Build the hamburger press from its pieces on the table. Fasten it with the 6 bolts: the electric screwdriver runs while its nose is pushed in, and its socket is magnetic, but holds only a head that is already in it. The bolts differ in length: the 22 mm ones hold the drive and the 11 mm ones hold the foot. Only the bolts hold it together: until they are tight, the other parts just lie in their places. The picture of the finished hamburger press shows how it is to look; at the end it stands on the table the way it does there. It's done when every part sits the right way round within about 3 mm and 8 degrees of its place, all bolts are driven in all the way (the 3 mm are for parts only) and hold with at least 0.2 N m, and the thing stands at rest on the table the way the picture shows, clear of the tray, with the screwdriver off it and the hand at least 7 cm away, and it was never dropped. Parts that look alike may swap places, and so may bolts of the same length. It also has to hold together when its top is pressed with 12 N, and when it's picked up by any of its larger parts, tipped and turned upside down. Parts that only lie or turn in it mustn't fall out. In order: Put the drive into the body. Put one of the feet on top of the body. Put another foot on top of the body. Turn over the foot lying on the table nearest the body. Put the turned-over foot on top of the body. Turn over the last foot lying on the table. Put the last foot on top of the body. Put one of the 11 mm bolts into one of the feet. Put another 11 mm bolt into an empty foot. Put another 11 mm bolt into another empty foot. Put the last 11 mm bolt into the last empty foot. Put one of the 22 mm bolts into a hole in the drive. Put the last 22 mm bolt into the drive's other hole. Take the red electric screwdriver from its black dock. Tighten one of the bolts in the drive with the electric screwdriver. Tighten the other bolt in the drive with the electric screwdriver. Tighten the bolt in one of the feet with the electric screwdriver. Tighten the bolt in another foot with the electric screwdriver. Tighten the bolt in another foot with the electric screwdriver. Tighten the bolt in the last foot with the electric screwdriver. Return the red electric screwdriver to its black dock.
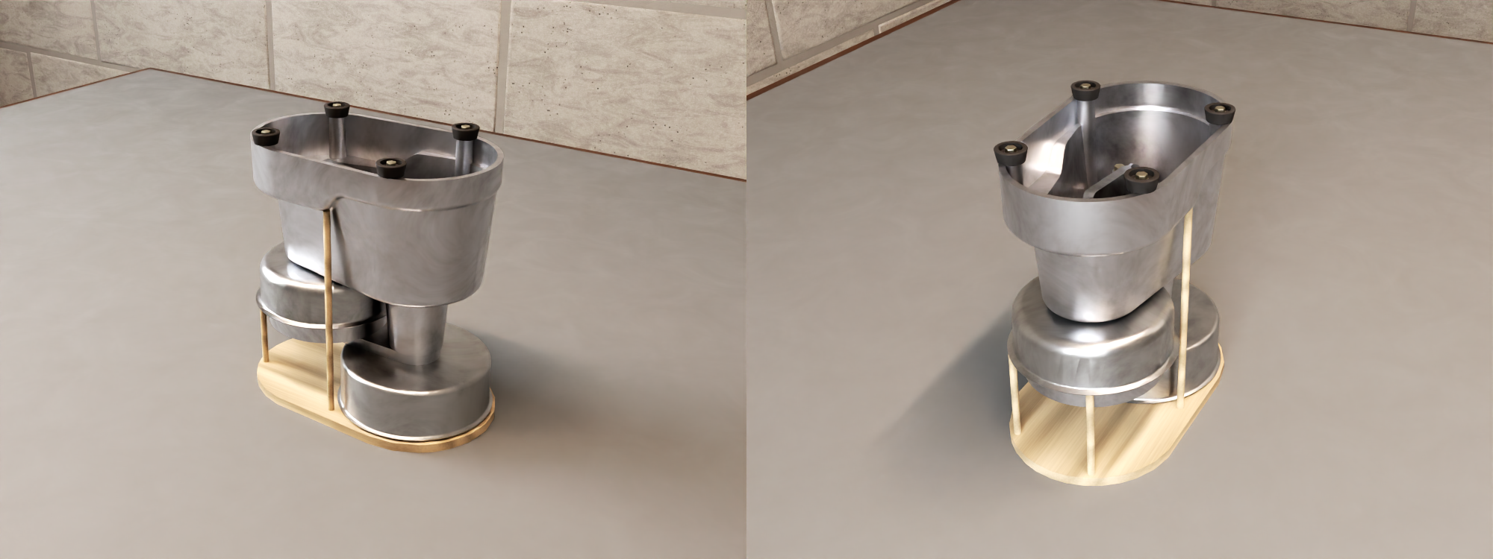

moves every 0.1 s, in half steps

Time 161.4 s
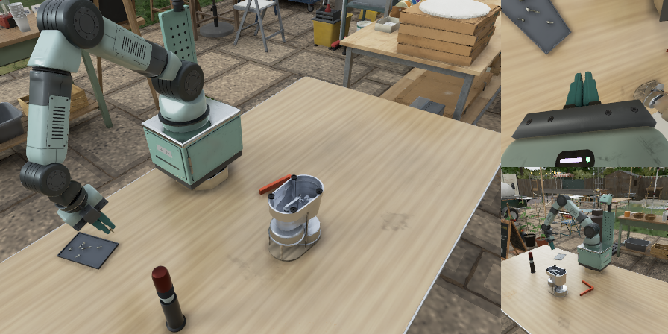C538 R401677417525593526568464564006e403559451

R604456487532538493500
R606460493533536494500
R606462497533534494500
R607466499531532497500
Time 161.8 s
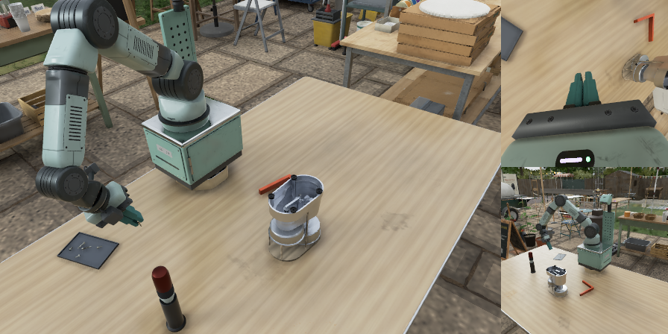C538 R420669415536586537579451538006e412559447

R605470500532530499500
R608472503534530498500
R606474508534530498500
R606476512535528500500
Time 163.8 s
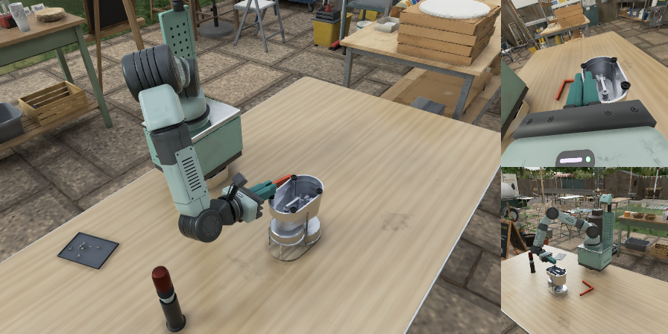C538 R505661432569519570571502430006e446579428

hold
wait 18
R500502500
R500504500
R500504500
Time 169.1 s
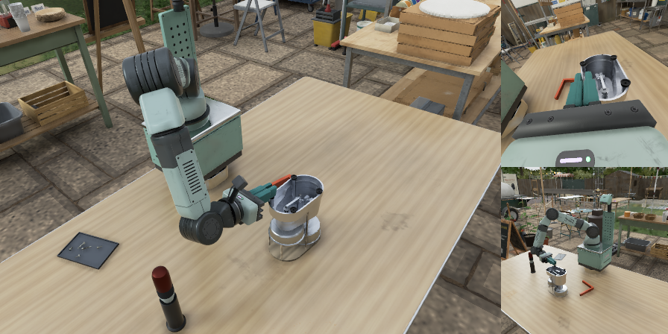C538 R505662432569519570571502430006e446581428

R501502502
hold
R498502501
R497502499
hold
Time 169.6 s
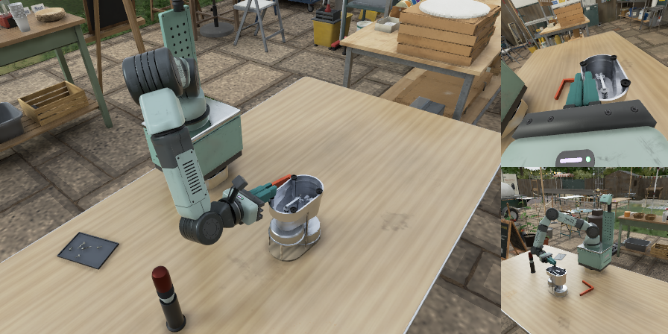C538 R505662432569519570571502430006e446581428

R500504500
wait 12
R500502500
R498500501
hold
hold
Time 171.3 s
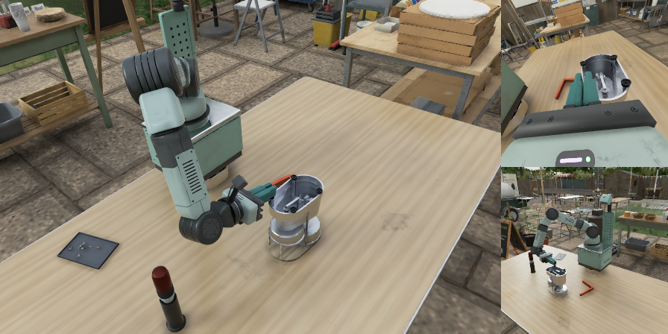C538 R504663432569520570571502430006e446580428

R500502500
hold
hold
R501502497
R500502500
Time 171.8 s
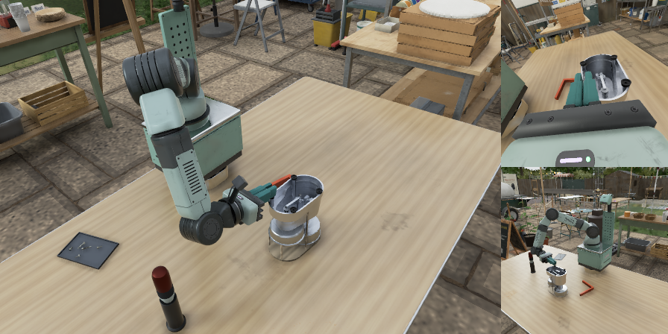C538 R505663432569519570571502430006e446581427

hold
R499500498
hold
R502498499
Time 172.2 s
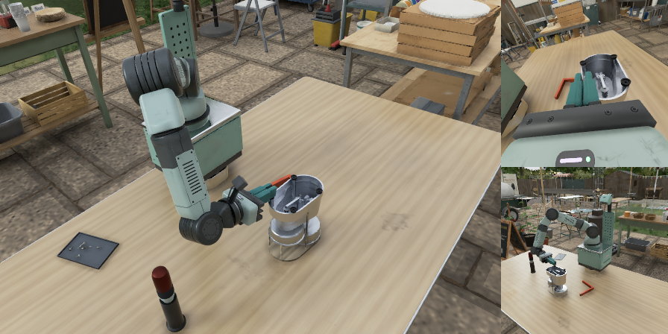C538 R504663432569520570571502430006e446581428

hold
R499500503
R496500502
R499500498
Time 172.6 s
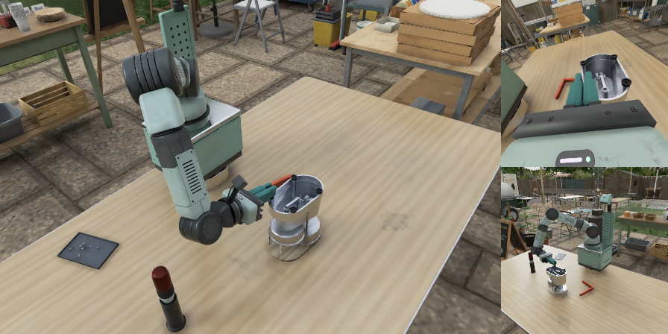C538 R504663432569520570571502430006e446581428

R502500495
R503500501
hold
R499500503
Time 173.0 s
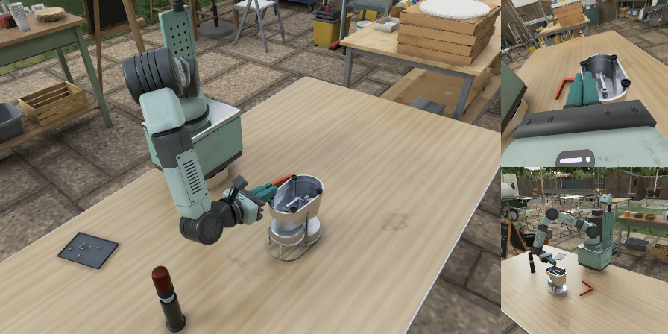C538 R505663432569520570571502430006e446581428

R495502498
R497502499
R502502499
hold
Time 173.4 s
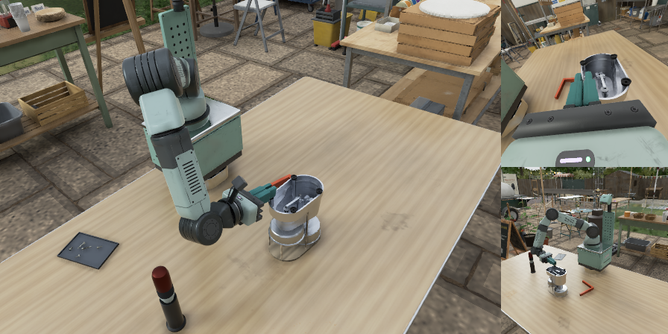C538 R504663432569520570571502430006e446581427

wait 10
R500502500
hold
R502504499
hold
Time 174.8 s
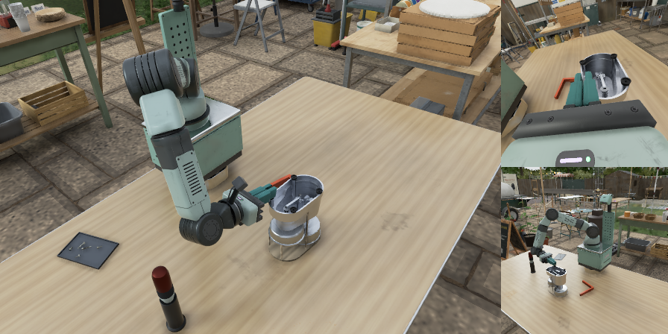C538 R505663432569520570571502430006e446581427

R500502500500500500515
R500502500500500500505
hold
R500500500
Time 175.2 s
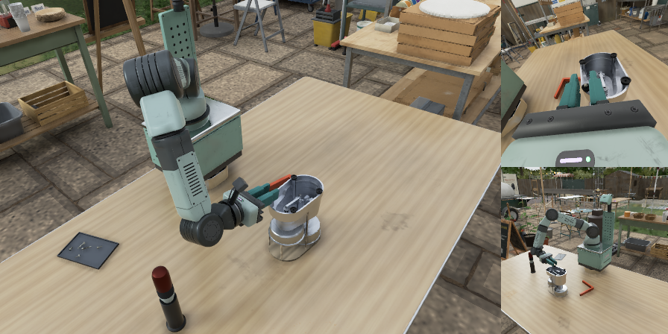C538 R505664432569520570571502430015e446582427

hold
hold
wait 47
R500496500
R498488501
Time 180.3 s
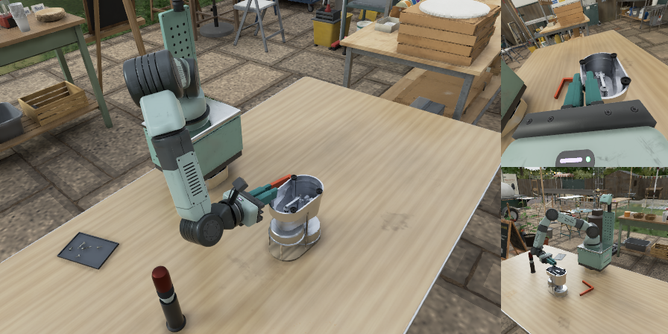C538 R505664432569520570571502430011e446581427

R489478496497500503525
R469472485491500510500
R445470474487502519500
R419478466483502527500
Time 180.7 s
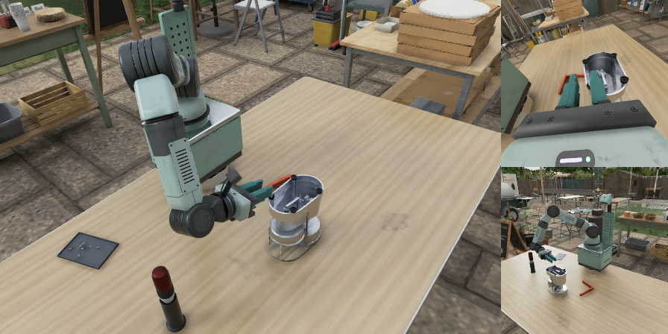C538 R498658429567528568571503429031e444573431

R403488459480502533500
R395500461479504531500
R393506466480504529500
R389510470482502528500
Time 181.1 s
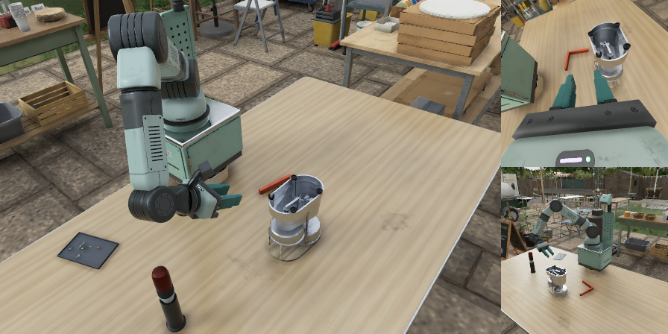C538 R477657422560552561567508426036e439564437

R391512471484502524500
R390514474484504522500
R390518478484504522500
R391520485484504522500
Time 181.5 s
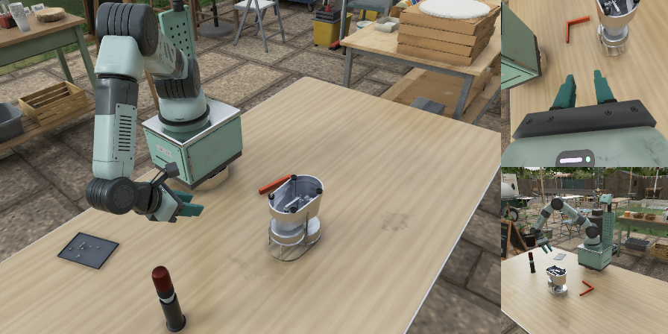C538 R454660416552568552564510424036e434561440

R392522488485504520500
R389524492485504520500
R391526496485502520500
R390528498485504520500
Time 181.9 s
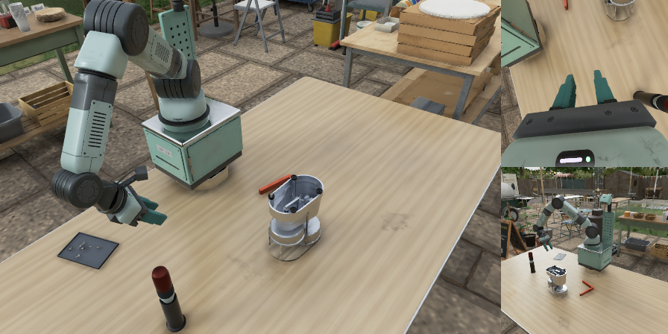C538 R431665415542580543560511421036e428560442

R391530500485504520500
R391532504485504520500
R394534507483506521500
R394538512483506521500
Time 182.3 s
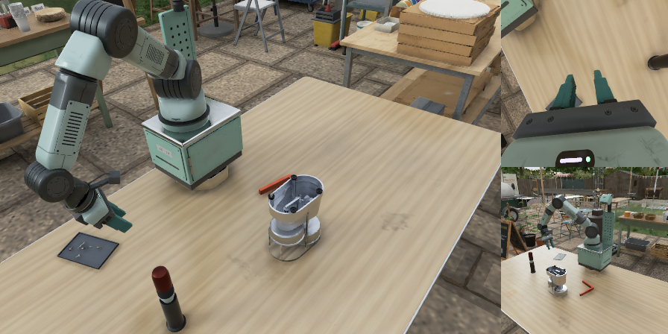C538 R408672415532590531555509417036e422560443

R397542515483506521500
R402546517481506521500e459506507
R403552519480506524500
R409556521480506524500
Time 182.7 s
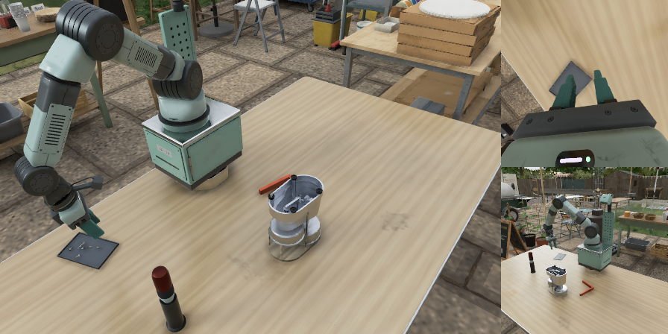C538 R387682419518597518550506414036e413562444

R412564523479506522500
R419574525479506522500
R436578519482506519500
R455576518486504513500
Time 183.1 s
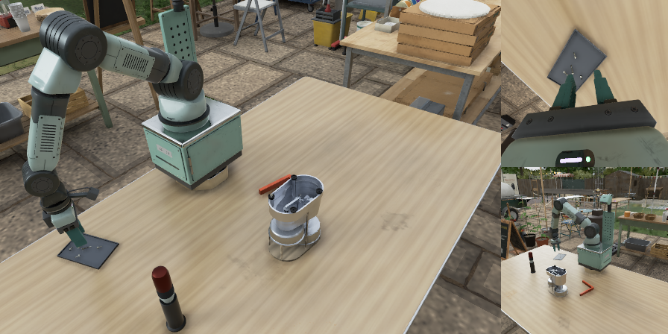C538 R370696424504600504546502411036e402567444

R474564509492502508500
R489546505495502504500
R496530502
R498514501
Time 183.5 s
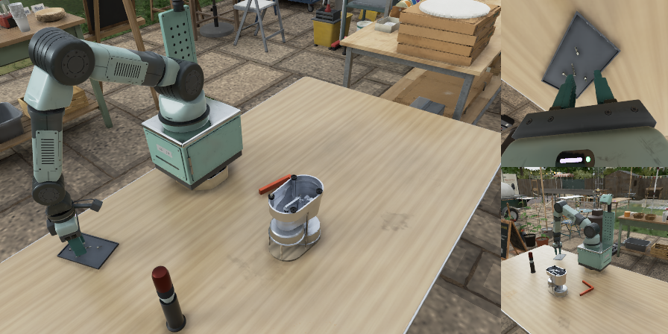C538 R366707425500600500545500410036e395574444

hold
hold
R500500500
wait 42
R500502500500500500477
R500512500500502500500
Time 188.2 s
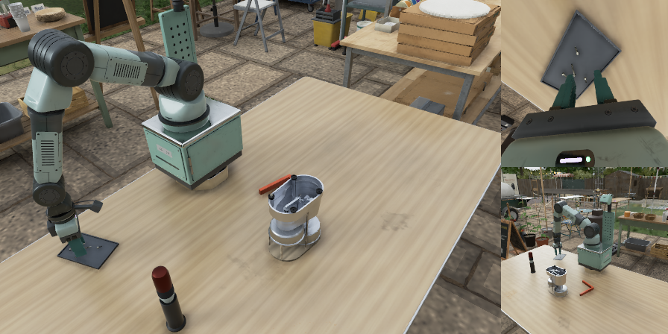C538 R366708425500600500545500411036e394575443

R500520500
R500522500500502500500
R500520500
R500516500
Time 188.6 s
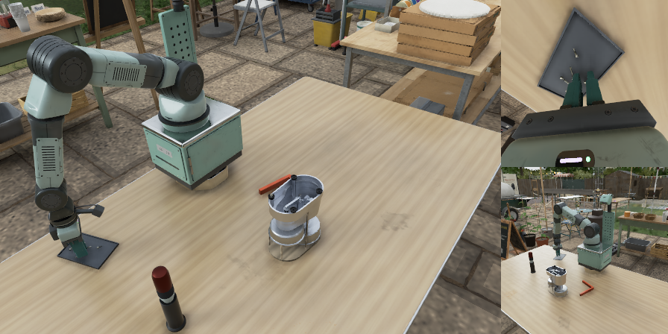C538 R366712425500600500543500410013e393578442

R500512500
R500508500
R500506500
R500504500
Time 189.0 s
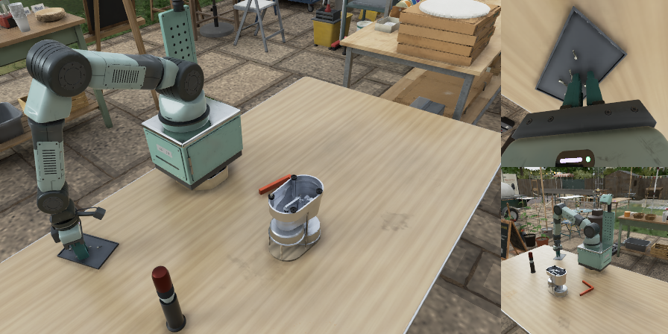C538 R366714425500600500543500410013e392580442

R500504500
hold
R500502500500500500487
hold
hold
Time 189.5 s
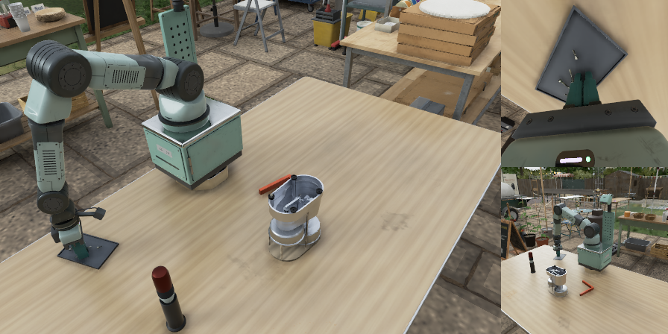C538 R366714425500600500543500410006e392580442

hold
hold
hold
hold
hold
hold
R500502500
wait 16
R500494500
R500482500
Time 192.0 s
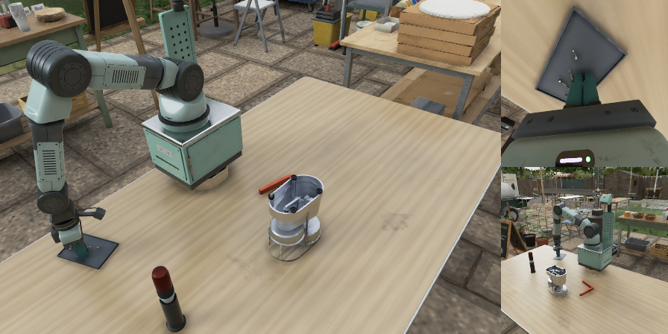C538 R366714425500600500543500410006e392579442

R504456498
R510430493500500496500
R527414486501502488500
R546408480504504483500
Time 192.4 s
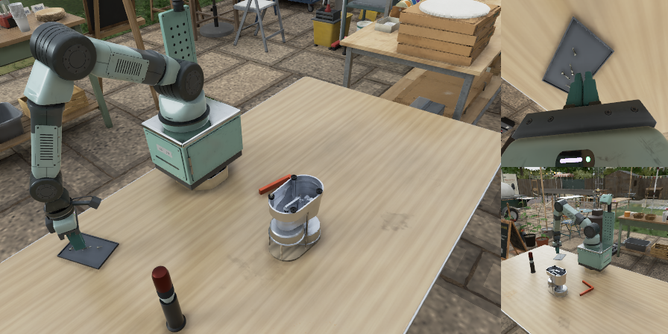C538 R369701424504600500543498410006e397570445

R563412474505506476500
R577418471505506472500
R587426468504508470500
R595434467504508470500
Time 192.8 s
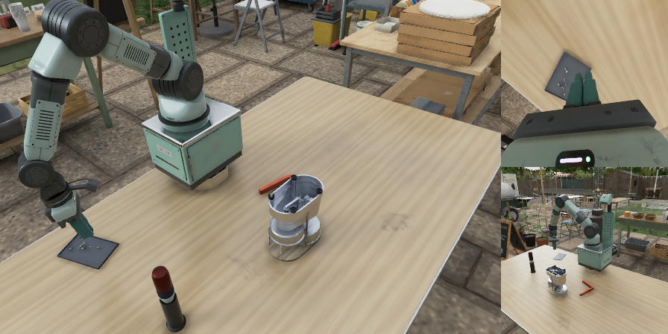C538 R384683418522598502538493408006e406560449

R599442467506506469500
R603450470505506472500
R608452472505506472500
R610458476506504473500
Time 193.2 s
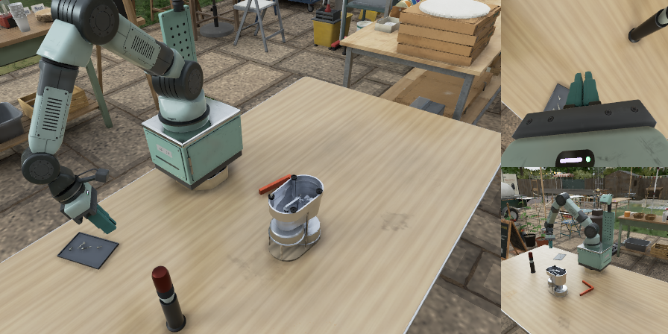C538 R405672412541591504531490406006e412555450

R610460478505504476500
R612464481505506476500
R614468485507506475500
R611470488505504476500
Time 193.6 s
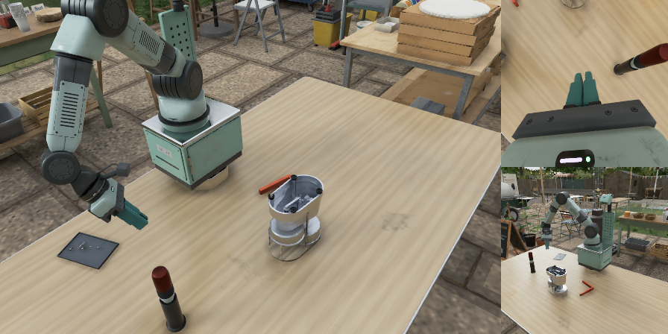C538 R429664407557582506526488404006e418553451

R612472492505504476500
R616472495505504476500
R613476498507506475500
R615476504507504475500e514500496
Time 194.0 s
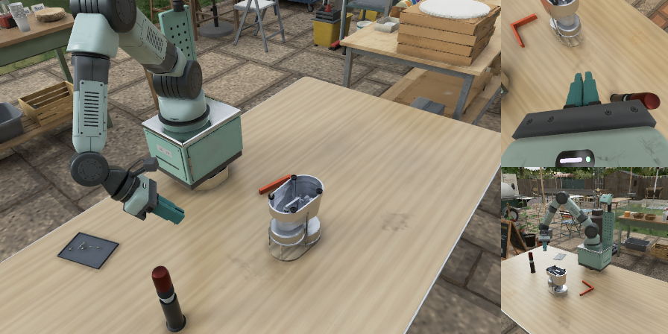C538 R453659406570571507521488403006e422552450

R614478507507504475500
R615482508507504475500
R615486513508504474500
R615490517508504474500
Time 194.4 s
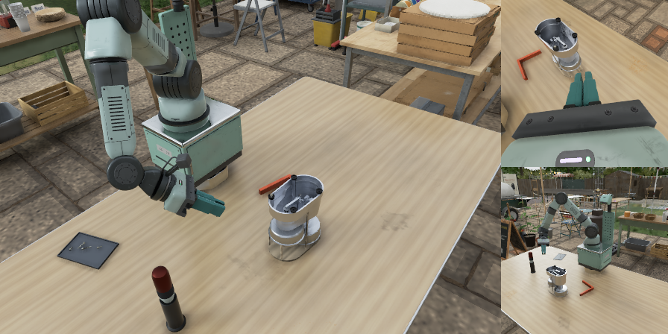C538 R477655408582557508517490402006e426553448

R614492522508504473500
R612496525509504470500
R609500529510504467500
R607506529511504467500
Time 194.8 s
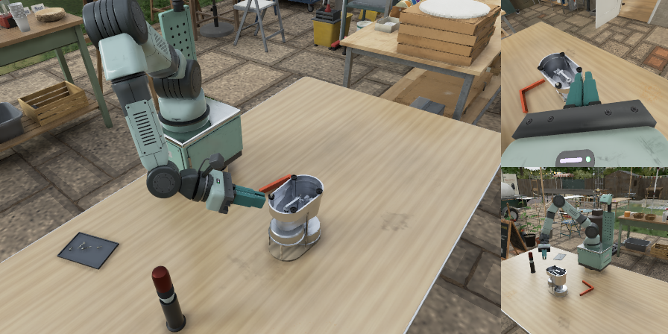C538 R501654413592538509512494401006e429560442

R594514529510502469500
R572524525508502474500
R549530518505502482500
R524530509
